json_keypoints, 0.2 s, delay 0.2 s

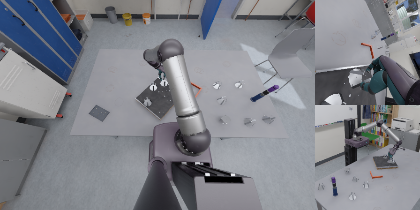R 566 103 138, -31 -4 -95, 12 -99 0, 23, tips 15 20 124, 15 70 125, 6 45 63, -10 43 56, -22 42 51. Base. Camera 4 155 848, 41 1 -91, 1 -100 0
{"arm": {"points": [603.9, 108.1, 251.9, 563.8, 124.3, 138.0, 569.0, 81.9, 138.1], "thumb": [15.4, 19.9, 124.3], "index": [15.1, 69.9, 125.5], "middle": [6.5, 45.3, 62.5], "ring": [-10.0, 42.6, 56.2], "little": [-21.9, 42.1, 50.9]}, "base": [0.0, 0.0, 0.000]}

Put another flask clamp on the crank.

{"arm": {"points": [607.5, 104.0, 210.7, 568.5, 113.4, 96.7, 571.4, 86.0, 96.8], "thumb": [16.2, 29.2, 122.2], "index": [16.3, 60.1, 123.6], "middle": [6.5, 44.5, 63.2], "ring": [-10.0, 42.1, 56.4], "little": [-21.6, 42.2, 50.9]}, "base": [0.0, 0.2, 0.000]}
